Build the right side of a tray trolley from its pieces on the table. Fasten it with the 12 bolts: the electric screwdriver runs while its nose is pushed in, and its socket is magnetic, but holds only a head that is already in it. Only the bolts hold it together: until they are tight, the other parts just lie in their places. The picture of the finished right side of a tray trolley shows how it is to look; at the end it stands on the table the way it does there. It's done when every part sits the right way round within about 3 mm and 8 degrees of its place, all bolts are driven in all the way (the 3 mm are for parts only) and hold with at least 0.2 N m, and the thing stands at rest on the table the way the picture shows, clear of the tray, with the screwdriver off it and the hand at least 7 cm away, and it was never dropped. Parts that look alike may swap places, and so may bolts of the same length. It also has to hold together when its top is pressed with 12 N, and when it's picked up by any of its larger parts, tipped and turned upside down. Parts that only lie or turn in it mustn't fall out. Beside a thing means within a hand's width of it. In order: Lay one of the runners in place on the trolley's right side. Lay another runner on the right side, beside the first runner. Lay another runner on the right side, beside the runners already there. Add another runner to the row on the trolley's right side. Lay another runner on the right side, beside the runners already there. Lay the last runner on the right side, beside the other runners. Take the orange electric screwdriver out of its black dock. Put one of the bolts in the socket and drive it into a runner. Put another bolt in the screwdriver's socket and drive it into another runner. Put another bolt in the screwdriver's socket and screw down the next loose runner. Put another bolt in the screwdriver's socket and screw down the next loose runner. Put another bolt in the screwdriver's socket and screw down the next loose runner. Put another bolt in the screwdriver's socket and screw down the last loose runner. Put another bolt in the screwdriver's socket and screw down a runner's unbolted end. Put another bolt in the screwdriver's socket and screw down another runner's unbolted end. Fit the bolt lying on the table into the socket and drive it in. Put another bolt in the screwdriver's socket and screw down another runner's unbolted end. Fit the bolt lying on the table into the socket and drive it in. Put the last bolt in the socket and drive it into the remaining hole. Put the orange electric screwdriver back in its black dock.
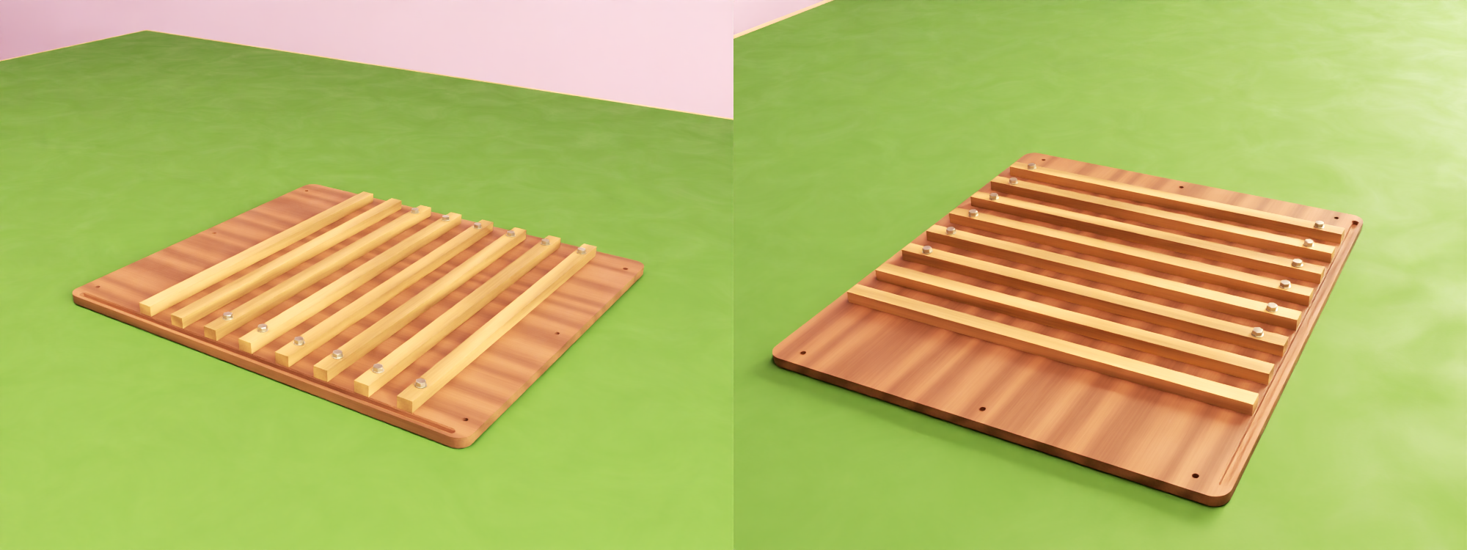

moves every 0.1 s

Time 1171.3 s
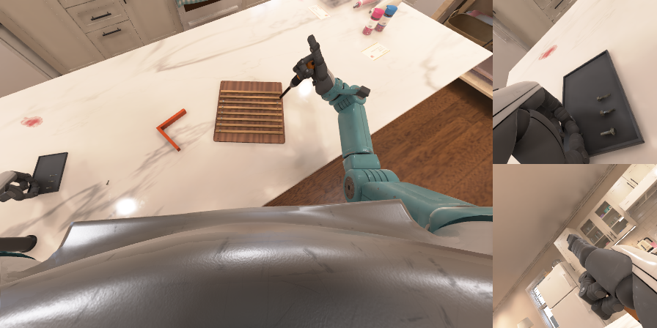C568 R530577346408485464473457586000t566595579i522538560m505535556e575597273 L324637284500600500553501415000t518460606i519447607m507457571e383576210 E496568

Lm500500497
Lt500497499m500500497
L501500499i500503499
L501497499
L500492499
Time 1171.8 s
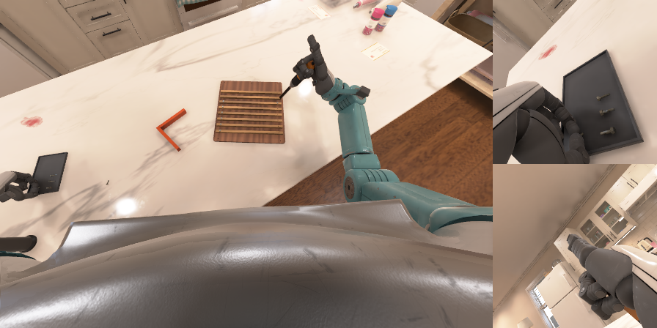C568 R530577346408485464473457586000t566595579i522538560m505535556e575597273 L324636283500600500553500415000t518460606i519447608m507457568e383576209 E496568

L500487500i500504498m500499499
L500483500t501496498m500499498
L500483500i501505497
L500487500t501494497m500500497
L500492500m500500497
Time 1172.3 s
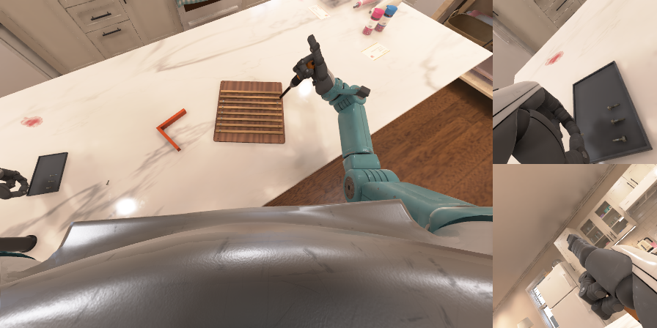C568 R531577346408485464473457586000t566595579i522538560m505535556e575597273 L324629283500600500553500415000t518460606i519448608m507456566e382574207 E496568

hold
L500499500
Lm500499499
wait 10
Lt500495497
hold
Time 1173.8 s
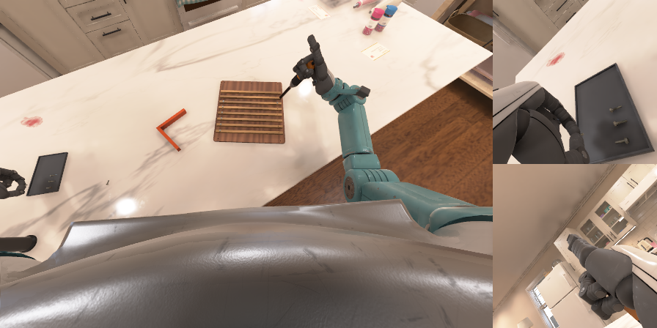C568 R531577346408485464473457586000t566595579i522538560m505535556e575597273 L324628283500600500553500415000t518460606i519448608m507455563e382573207 E496568

hold
hold
hold
hold
Li501506496
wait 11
L503500499500499500500
L506500498500498500500
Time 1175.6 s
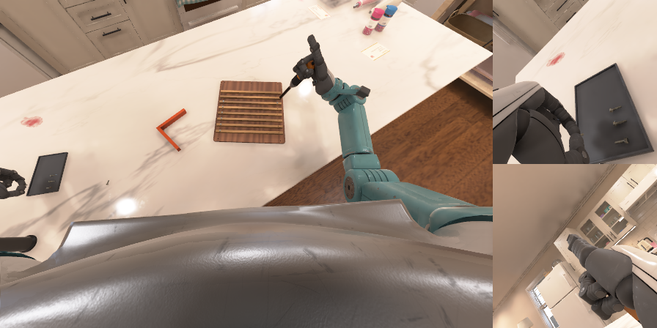C568 R531577346408485464473457586000t566595579i522538560m505535556e576597273 L324628283500600500553500415000t518460606i519448608m507455563e382574207 E496568

L512500496500497500500
L518500494500496500500
L523501492500495500500
L526501491500494500500
L527501491500494500500
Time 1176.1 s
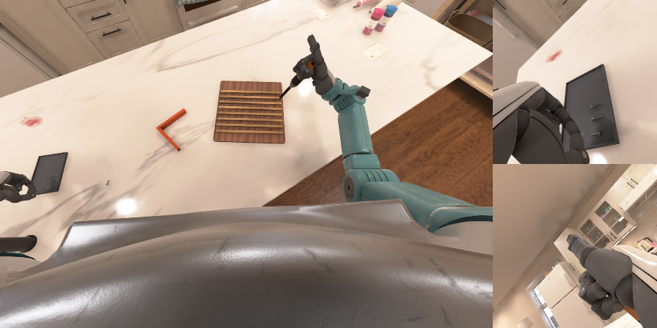C568 R531577346408485464473457586000t566595579i522538560m505535556e575597273 L335628280499600500560501420000t518460606i519448608m507455563e388577199 E496568

L527501492500493500500
L527501492500493500500
L528501492500494499500
L528501492499494499500
L528501492499493500500
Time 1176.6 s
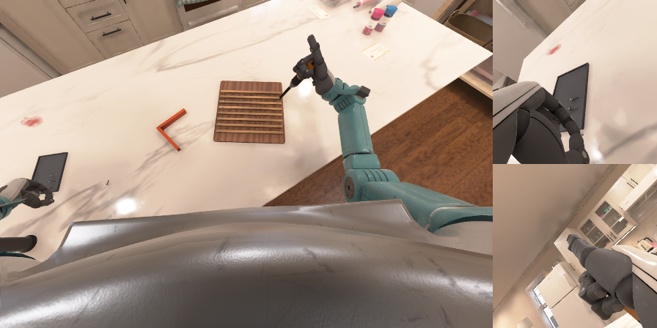C568 R531577346408485464473457586000t566595579i522538560m505535556e575597273 L350628275499600500569500428000t518460606i519448608m507455563e399583193 E496568

L528501492500492500500t500495498
L528502493500492499500
L528502494500492499500
L528502495500492500500
L529502496500492500500
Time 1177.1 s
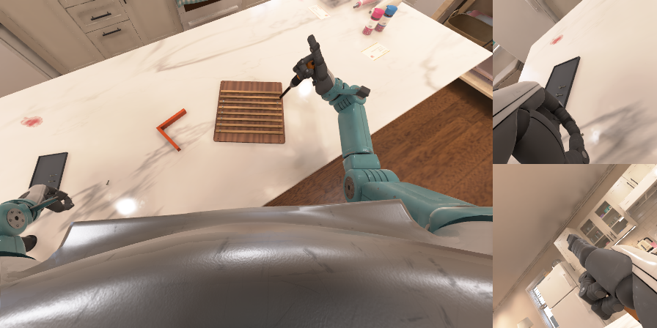C568 R531577346408485464473457586000t566595579i522538560m505535556e576597273 L365629271499600500580500439000t518460606i519448608m507455563e412589189 E496568

L529501498500491500500
L528502500499490500500
L527502502499489499500e520511507
L526502505500489499500e512508508
L524502507500489500500e505507509
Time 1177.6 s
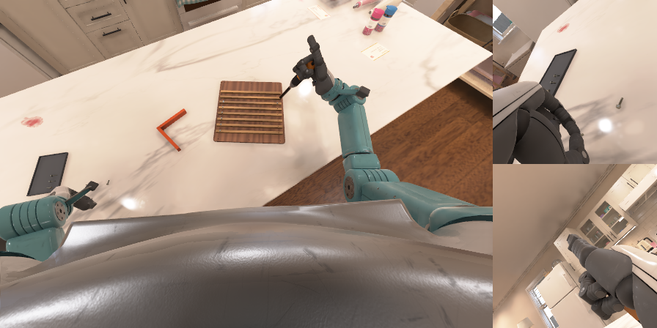C568 R531577346408485464473457586000t566595579i522538560m505535556e575597273 L380630272500600500590500456000t517460606i519448608m507455563e424595192 E496568

L522502510500488500500e500509514
L519502513500488500500e498510519
L515502516500488500500e500512525
L513502518500488500500e500513530
L511502521499488499500e500513534
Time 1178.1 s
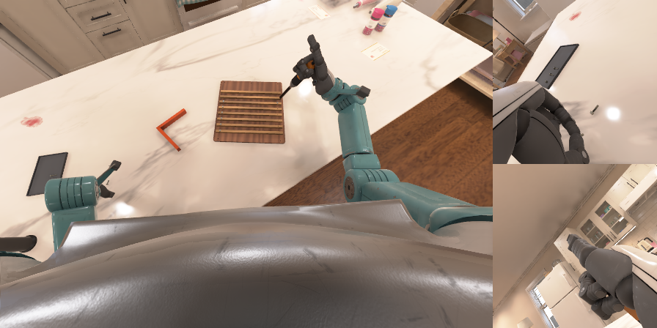C568 R531577346408485464473457586000t566595579i522538560m505535556e576597273 L390631279499600500597501477000t517460606i519448608m507455563e424601202 E496568

L508501523499488499500e498511537
L506501525500488500500
L505502525500488500500
L504504522500490500500
L502506518500492500500e503504524
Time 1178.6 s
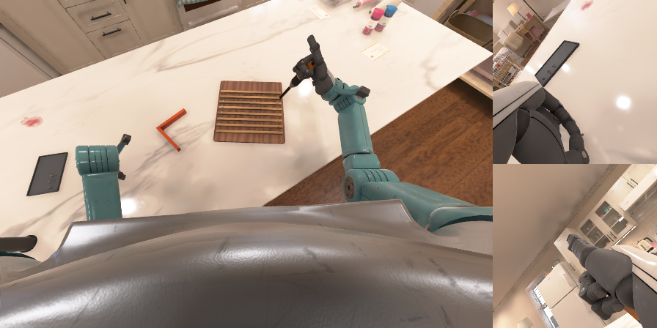C568 R530577346408485464473457586000t566595579i522538560m505535556e575597273 L393632291500600500600500497000t517460606i519448608m507455563e426606222 E496568

L502509512500495500500
L501509506
L501508503501499500500
L500507501
L499505500500500500500
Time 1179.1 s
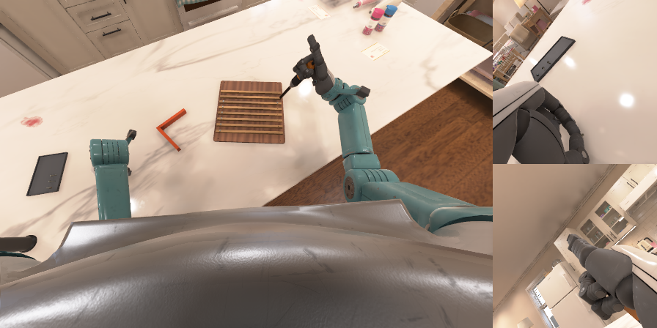C568 R531577346408485464473457586000t566595579i522538560m505535556e575597273 L394636296500600500600500504000t517460606i519448608m507455563e427606226 E496568

hold
L500501500
hold
hold
hold
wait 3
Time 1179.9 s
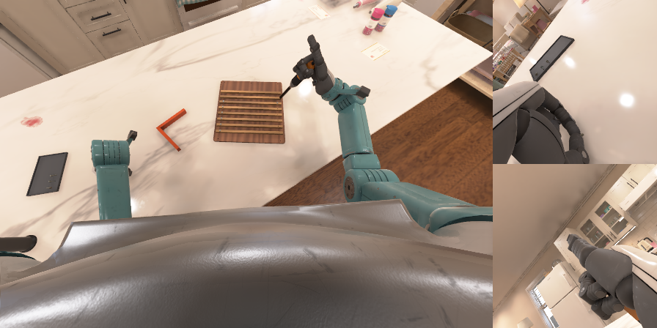C568 R531577346408485464473457586000t566595579i522538560m505535556e575597273 L394637295500600500600500504000t517460606i519448608m507455563e427606226 E496568

Lt500496498i501505497
Lt500499499i500502499
Lt500501500i500499500
hold
Lt500502500i500497500
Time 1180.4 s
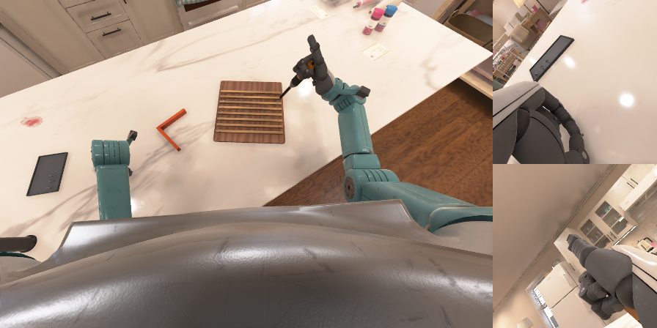C568 R531577346408485464473457586000t566595579i522538560m505535556e575597273 L394637295500600500600500504000t517460606i519447608m507455563e427606226 E496568

Lt500502500i499496500m500500502
Lm500501505
Lm500501506
Lt500502500i500498500m500501507
Li500499500
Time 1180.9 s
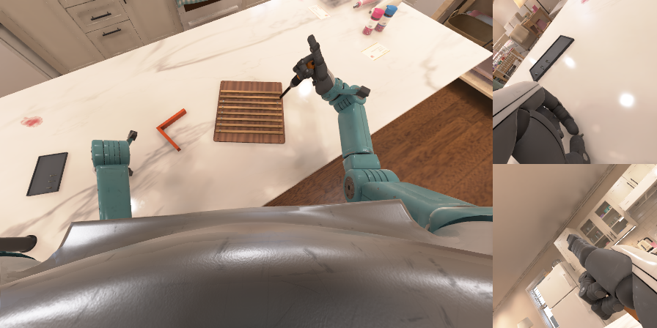C568 R531577346408485464473457586000t566595579i522538560m505535556e575597273 L394637295500600500600500504000t517463606i518442608m507456570e427606226 E496568

L500499500i500499500m500500502
L500496500m499500502
L500493499t501501500i500499500m499500502
L499487496
L497481494t500502500i500499500m500500502
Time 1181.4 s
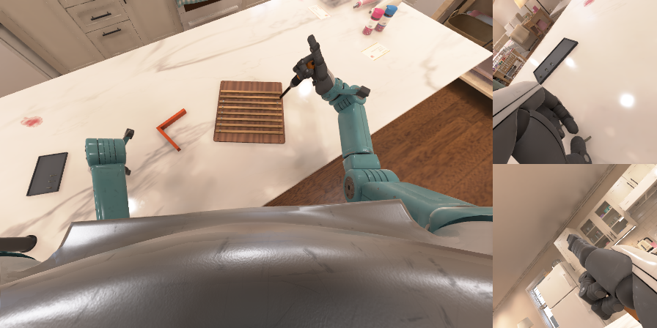C568 R531577346408485464473457586000t566595579i522538560m505535556e575597273 L393633294500600500600500504001t518464606i518441608m506456573e427606226 E496568

L496480493
L497482494
L498490496
L499497498
hold
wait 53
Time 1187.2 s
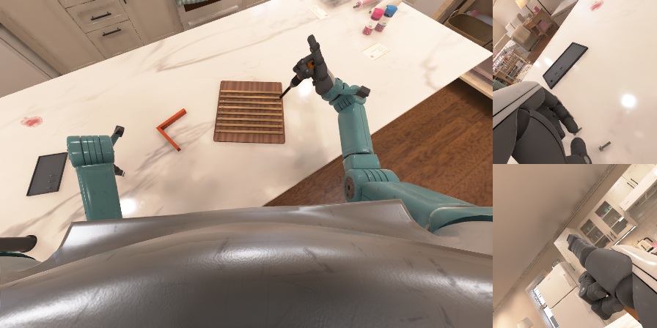C568 R531577346408485464473457586000t566595579i522538560m505535556e575597273 L392627292500600500600500504002t518466606i518441608m506456574e425606226 E496568

L500500502500503500500
L500500504500506500500
L499500508500512500500e488497495
L499500511500518500500
L499499515500524500500
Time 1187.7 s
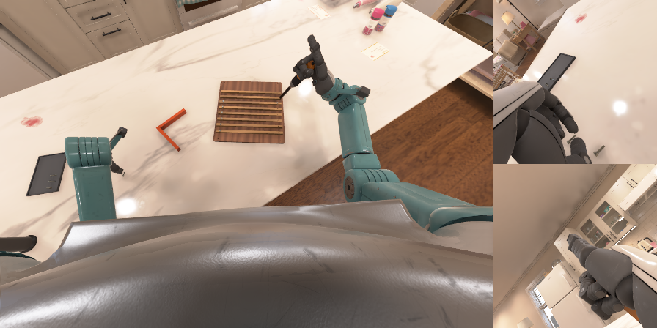C568 R530577346408485464473457586000t566595579i522538560m505535556e575597273 L392627295500600500599500487002t518466606i518440608m506456574e421605224 E496568

L500499517500528500500
L502500517500530500500
L505500516501530499500
L507500515501530499500
L508500514500530500500e475487490
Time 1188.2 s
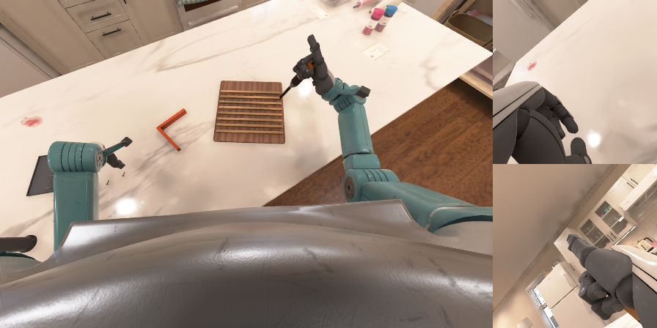C568 R531577346408485464473457586000t566595579i522538560m505535556e576597273 L393627304500600500581500442002t517466606i518440608m506456574e411601219 E496568

L509500512500530500500
L510500511501530499500
L511500509501531499500
L511500508500531500500
L511500506500530500500
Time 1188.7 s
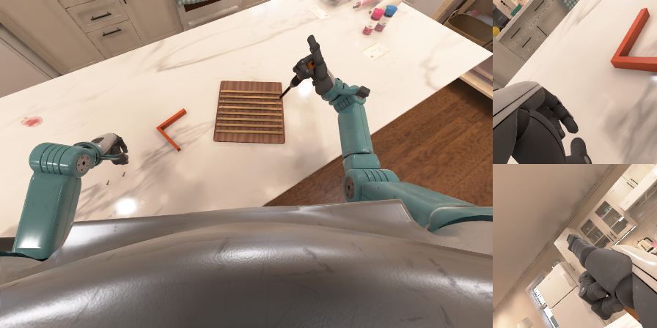C568 R531577346408485464473457586000t566595579i522538560m505535556e575597273 L399627310499600500532500405002t517466606i518440608m506456574e397592216 E496568

L511500504500530499500
L510500502500530499500
L509500500500530499500
L507500499500530499500
L506500497500530499500
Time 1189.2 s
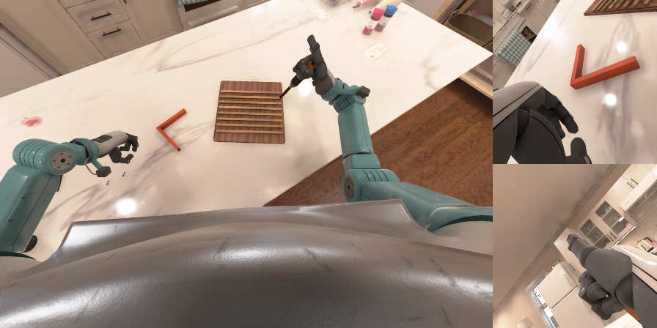C568 R531577346408485464473457586000t566595579i522538560m505535556e575597273 L404627311499600500481500402002t517466606i518440608m506456574e383580218 E496568

L504500496500530499500
L502500495500530500500
L499500493500530500500
L496499492500530499500e493490511
L493499491500530499500
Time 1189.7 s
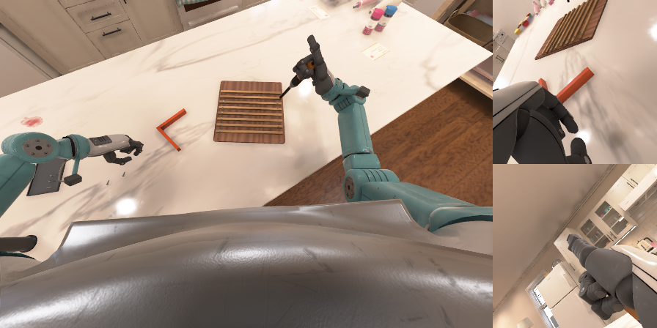C568 R531577346408485464473457586000t566595579i522538560m505535556e575597273 L405627308499600500428500431002t517466606i518440608m506456574e375570224 E496568

L491500490500531500500
L488500489500531500500
L486501489500530500500
L485500490500527500500
L486500492500522500500
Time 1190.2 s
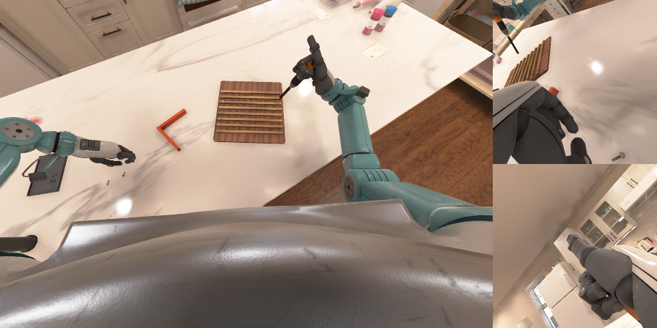C568 R528578346408485463473457586000t566595579i522538560m505535556e574598273 L397628301500600501403500478002t517466606i518440608m506456574e373569229 E496568

L490500494500516500500
L493500496499510500500
L497500498499505500500
L499500499
hold
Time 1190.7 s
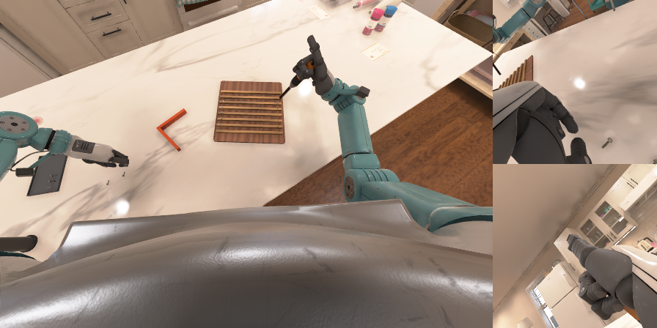C568 R531577346408485464473457586000t566595579i522538560m505535556e575597273 L395627301500600500400500496002t517466606i518440608m506456574e374568234 E496568

hold
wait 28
L499501499500498500500
L499504497501496499500
L498508494501492498500
L497512492500487497500
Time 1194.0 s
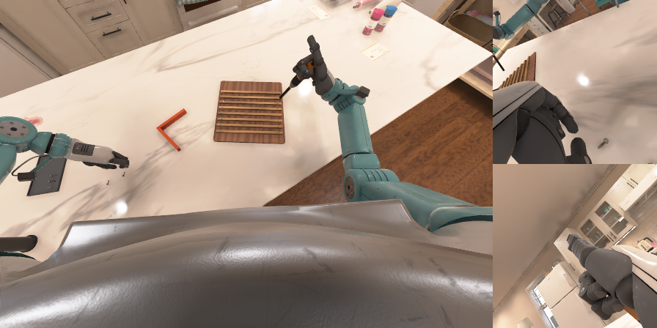C568 R528578346408485463473457586000t566595579i522538560m505535556e574598273 L393630298502600501401502488002t517466606i518440608m506456574e373569230 E496568

L497514492500487496500
L497514493501489497500
L498512495501493498500
L500510498500497499500
L500509499500499500500
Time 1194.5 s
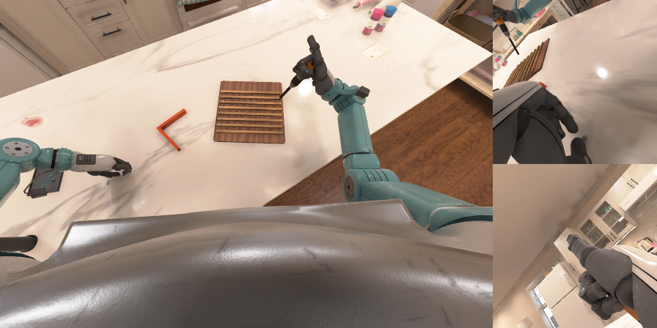C568 R528578346408485463473457586000t566595579i522538560m505535556e574598273 L392637295507600502404507472002t517466606i518440608m506456574e375571224 E496568

L500507500
L500506500
L500504500
hold
Lt500500501
hold
hold
Li499500500
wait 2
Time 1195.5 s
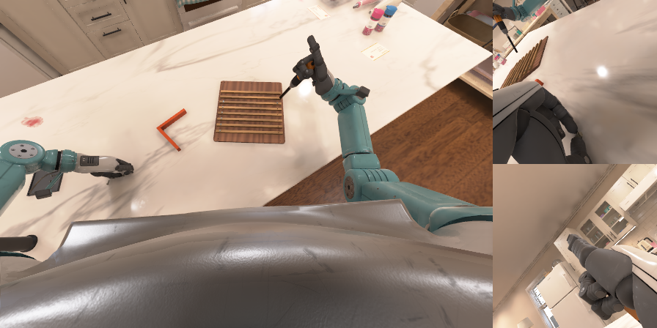C568 R528578346408485463473457586000t566595579i522538560m505535556e574598273 L392639295506600502404506471002t518465606i518441608m506456574e375573224 E496568

Lt500500502
hold
hold
hold
hold
hold
Lt500501501
hold
hold
Lt500502502
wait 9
Lt499502502
hold
hold
L500503500
Lt500503501
hold
hold
hold
hold
hold
Li500501500
Lt500497501i501505500
hold
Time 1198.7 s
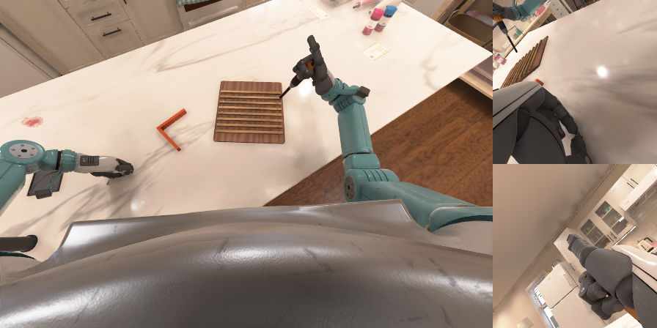C568 R528578346408485463473457586000t566595579i522538560m505535556e574598273 L392639295506600502404506471002t518466606i518442608m506456574e375573224 E496568

Li501505500
Lt500497500i500505500
hold
Lt500502500i499500500
Lt500501499i500501499
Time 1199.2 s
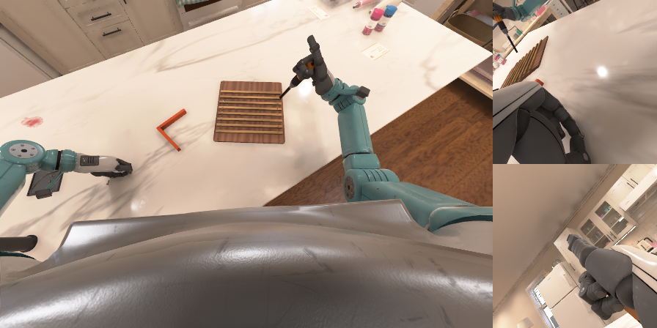C568 R528578346408485463473457586000t566595579i522538560m505535556e574598273 L392639295506600502404507471000t518462605i519448607m506456574e375573224 E496568

Lt500500499i500502499m500500497
L500501499
L500499499t500498500m500500497
L500495499i500502500m500500497
L500491500t500497500i500503499m500500497
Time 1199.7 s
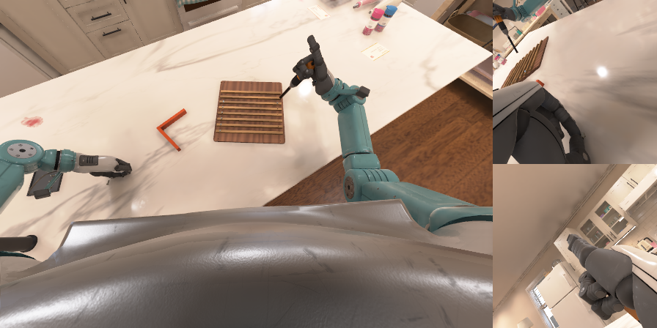C568 R531577346408485464473457586000t566595579i522538560m505535556e575597273 L394637296506600502404506472000t518462605i519449607m506456570e376571225 E496568

L500487500t501497499m500500497
L500483500t501495498i501504497m500500497
L500483500i501505497m500500497
L500488499t500494498m500500497
L500493500m500500497
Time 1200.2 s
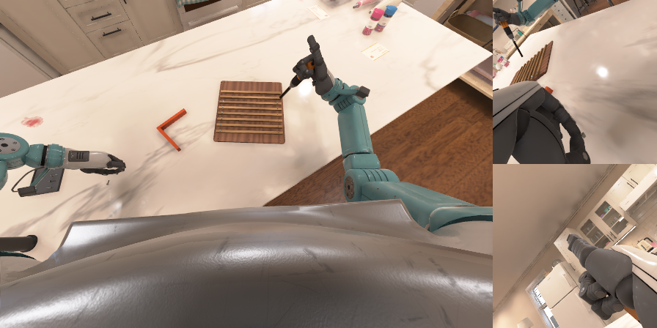C568 R528578346408485463473457586000t566595579i522538560m505535556e574598273 L392630295506600502404506471000t518462606i519449608m506456565e373568222 E496568

Lm500499498
Lt501495497m500499498
hold
hold
hold
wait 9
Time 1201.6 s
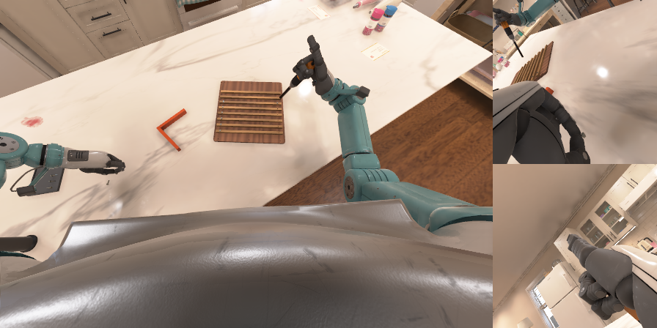C568 R528578346408485463473457586000t566595579i522538560m505535556e574598273 L392630295506600502404507471000t518461606i519449608m506455563e373568222 E496568

R498500499501500499500 L501500500
R494500497502499498500 L503500502
R486500494503498495500 L506499505499500500500
R477501490504497492500 L510498509497500500500
R469502485506496490500 L515498512497500499500
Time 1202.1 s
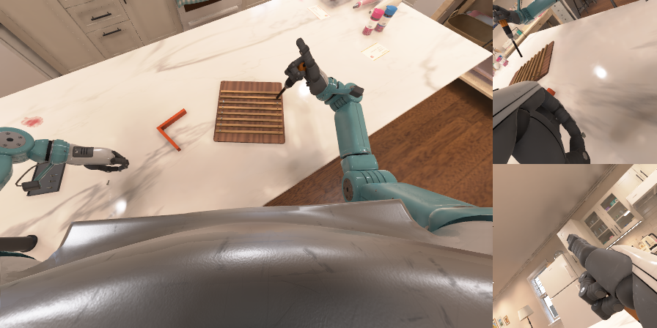C568 R523579344409492460467456584000t566595579i522538560m505535556e573599273 L395630297506600500404506471000t518461606i519449608m506455563e373569225 E496568

R462503479508494488500 L519498515497500499500
R459505475510493487500e502503496 L520497517496500500500
R458507472511493487500e506501497 L521497517496499500500
R459510470512492487500 L522497517496499499500
R459510467513491488500 L522497517496500499500
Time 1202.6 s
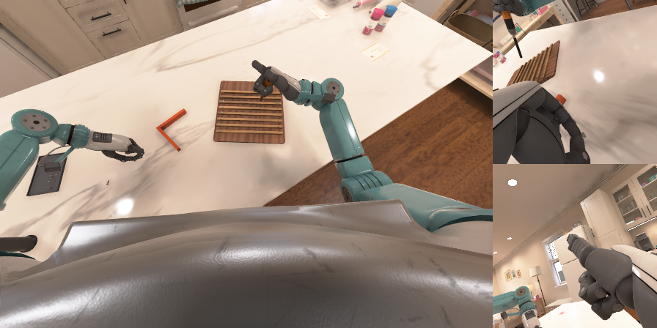C568 R501583328417523450445451568000t565595579i522538560m505535556e574599270 L409627308507599492404505471000t518461606i519449608m506455563e377573237 E496568

R461512466514491489500 L521498518496500499500
R464514465514491490500 L520498518496500499500
R467515464514491491500e500501498 L521498517496500500500
R470517464515491493500e504500500 L521498516496500500500
R473519464515491494500 L521498517496500499500
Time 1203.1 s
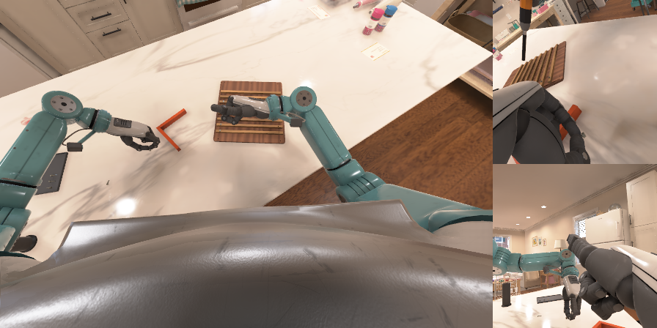C568 R483592308431549447428447544000t565595579i522538560m505535556e572600269 L420626317508598484404503471000t518461606i519449608m506455563e383578250 E496568

R474521464515490495500 L521497517496500499500
R475522463515490496500e499500500 L522497517496500500500
R477524462515490496500 L522498517496499500500
R479525463515490497500 L522498517496499499500
R479525462516490499500 L521498517496500499500
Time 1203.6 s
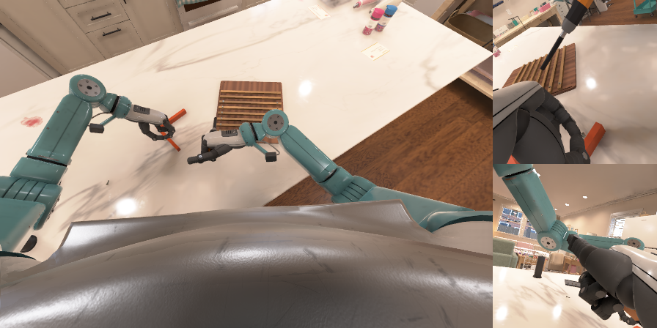C568 R471605290444566450419444517000t565595579i522538560m505535557e570601266 L431625325509597477405502470000t518461606i519449608m506455563e392580262 E496568

R481526461516489499500 L521498517496500500500
R483527461516489500500 L521497517496500500500
R484526462515490501500 L520498516497500499500
R486522467513491502500 L517499513497500499500
R489517474511493502500 L513499510
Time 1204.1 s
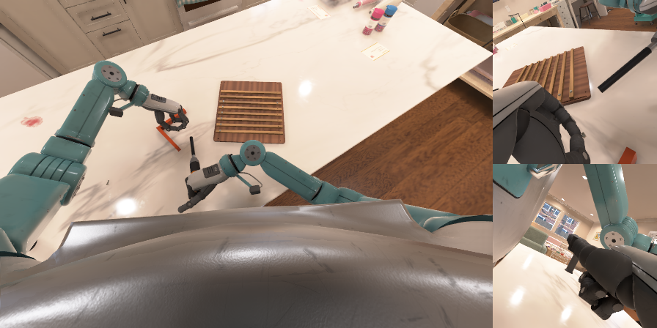C568 R462619271451578460419442486000t565595579i522538560m505535557e564604260 L442624333510595470404501470000t518461606i519449608m506455563e401580274 E496568

R493511483508495501500 L509499507499500500500
R497506490505497500500 L505499504499500500500
R499502495502499500500 L502500502
hold
hold
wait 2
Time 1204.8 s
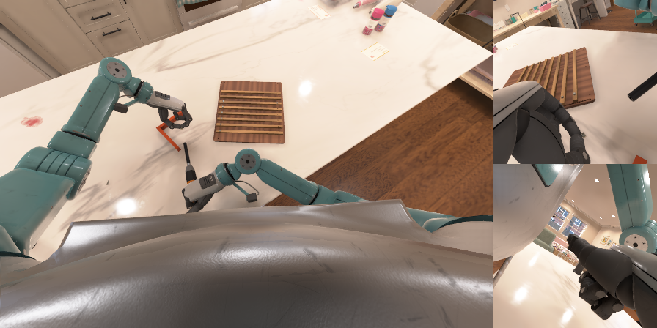C568 R460623265453580463421443478000t565595579i522538560m505535557e563605258 L444623335510594468404500470000t518461606i519449608m506455563e404579277 E496568

hold
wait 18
R500500502502500497500
R500502505504500493500
R499503509506500487500
R499505511508500482500
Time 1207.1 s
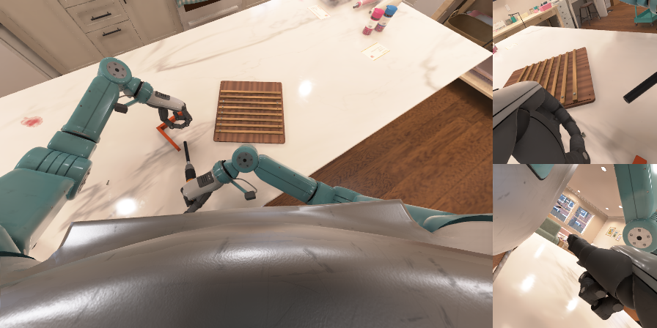C568 R460624267461586467415453476000t565595579i522538560m505536557e562604262 L444623335510594468404500470000t518461606i519449608m506455563e404579277 E496568

R499506513509500479500
R499508514509500478500
R499508515510500477500
R499507514510500477500
R499507514509500479500e476481526
